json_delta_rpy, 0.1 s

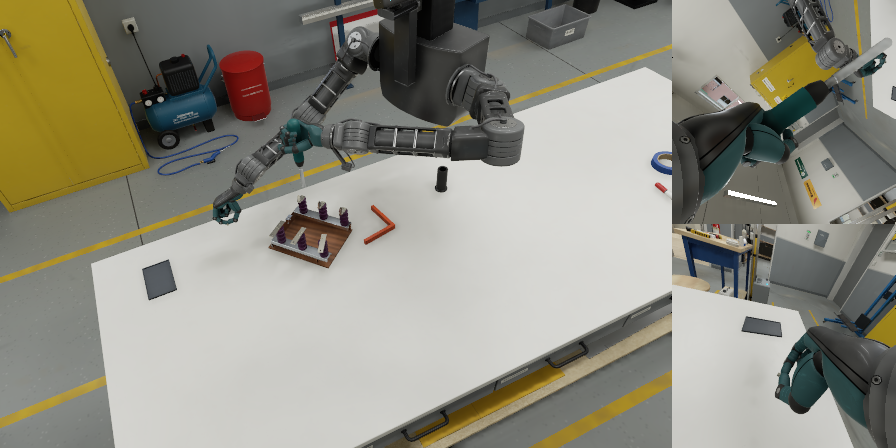R 722 -252 114, 24 19 -95, 77 -64 6, 0, tips 18 38 106, 20 51 108, 7 44 67, -10 41 59. L 630 13 533, 93 -36 -4, 36 93 4, 0, tips 36 -63 103, 20 -36 69, 5 -35 69, -9 -33 62. Base. Camera 1196 971 1340, -43 -55 -71, -74 67 -8

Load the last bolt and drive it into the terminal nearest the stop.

{"right": {"position": {"x": 2.9, "y": 6.7, "z": 0.3}, "rotation": {"roll": 0.0, "pitch": 0.0, "yaw": 0.7}}, "base": {"forward": 0.2, "left": 0.4, "turn_left": -0.6}}
